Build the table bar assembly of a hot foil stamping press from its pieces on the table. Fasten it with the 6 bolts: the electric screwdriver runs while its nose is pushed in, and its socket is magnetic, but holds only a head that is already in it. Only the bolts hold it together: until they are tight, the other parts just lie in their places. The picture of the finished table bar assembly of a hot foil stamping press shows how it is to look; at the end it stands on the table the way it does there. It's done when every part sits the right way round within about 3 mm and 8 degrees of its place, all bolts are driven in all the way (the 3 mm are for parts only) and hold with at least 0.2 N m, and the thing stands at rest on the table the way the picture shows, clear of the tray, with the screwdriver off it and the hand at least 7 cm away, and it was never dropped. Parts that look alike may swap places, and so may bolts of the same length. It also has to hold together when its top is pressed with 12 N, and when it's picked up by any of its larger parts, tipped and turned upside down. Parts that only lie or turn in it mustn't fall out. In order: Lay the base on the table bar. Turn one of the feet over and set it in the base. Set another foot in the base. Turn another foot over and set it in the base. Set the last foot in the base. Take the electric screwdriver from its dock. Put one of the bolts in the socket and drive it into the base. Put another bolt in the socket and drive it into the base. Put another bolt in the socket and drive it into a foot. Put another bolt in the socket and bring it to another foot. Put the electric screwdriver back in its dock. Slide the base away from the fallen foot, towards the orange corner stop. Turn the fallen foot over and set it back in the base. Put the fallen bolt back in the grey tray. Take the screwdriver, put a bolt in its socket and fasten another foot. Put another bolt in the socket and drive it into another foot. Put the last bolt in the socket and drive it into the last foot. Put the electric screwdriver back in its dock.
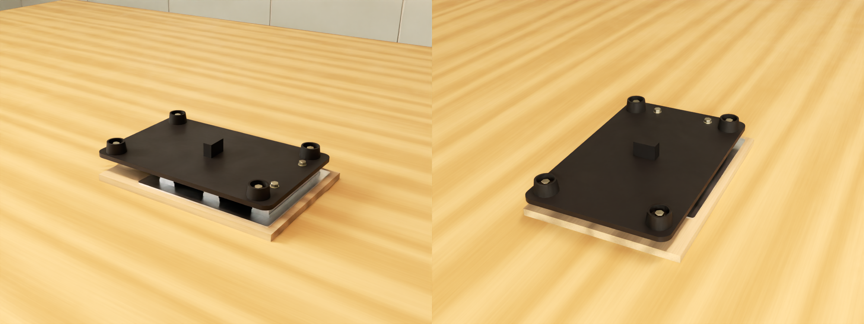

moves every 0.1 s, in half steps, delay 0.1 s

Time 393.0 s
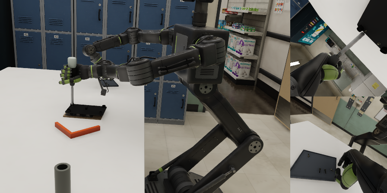C518 R453615671504598517600495505000t518536606i519558608m506544574r490540566l478539560e488548691 L412584551426505433566484427000t535435602i520463569m505464569r491469566l479471565e502558503

Lm500493489
hold
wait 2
Lt498495497
L502498500
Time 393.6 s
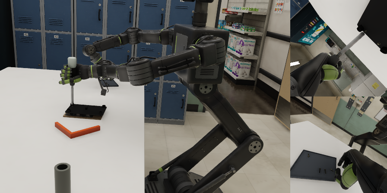C518 R453615671504598517600495505000t518536606i519558608m506544574r490540566l478539560e488548691 L412584551426505433566484427000t535435602i520463569m505464569r491469566l479471565e502558503

hold
L502500498
L501500496
Lr499489483
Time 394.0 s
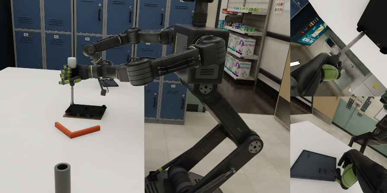C518 R453615671504598517600495505000t518536606i519558608m506544574r490540566l478539560e488548691 L412585551426505433566484426000t535435602i520463569m505464569r491469566l479471565e502559503

L503498495m501493488
L506500497
L506500499
L504500501
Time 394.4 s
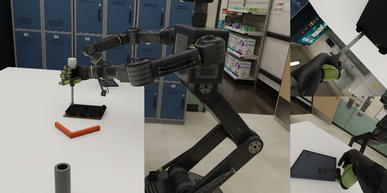C518 R453615671504598517600495505000t518536606i519558608m506544574r490540566l478539560e488548691 L412585551426505433566484427000t535435602i520463569m506464569r491469566l479471565e502559503

L503500504
L500498502m500493489l498489482
L498500500
L498500498
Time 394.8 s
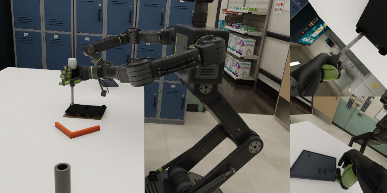C518 R453615671504598517600495505000t518536606i519558608m506544574r490540566l478539560e488548691 L412585551426505433566484427000t535435602i520463569m506464569r491469566l479471565e502559503

L499498494
L503498493
L505498493m499493489
L508498497
